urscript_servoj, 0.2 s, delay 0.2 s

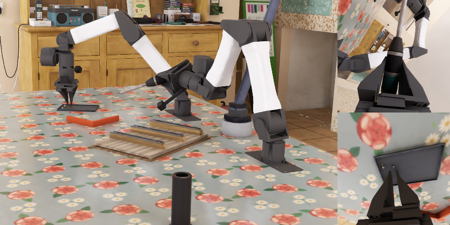R joints -28 41 70 69 90 -92, 431 -549 27, 0 0 -100, -90 44 0, 12. L joints 79 20 135 -70 89 -62, 196 -196 160, 18 -98 9, 45 17 88, 34. Camera 938 1542 473, -40 -89 -22, -92 40 2
servoj([-0.4937, 0.7134, 1.2274, 1.1984, 1.5666, -1.6049]) # right
rq_move(214) # right
servoj([1.3743, 0.3425, 2.3576, -1.2224, 1.5544, -1.0775]) # left
rq_move(138) # left

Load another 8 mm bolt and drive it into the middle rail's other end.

servoj([-0.4963, 0.7135, 1.2686, 1.1670, 1.5669, -1.6090]) # right
rq_move(173) # left
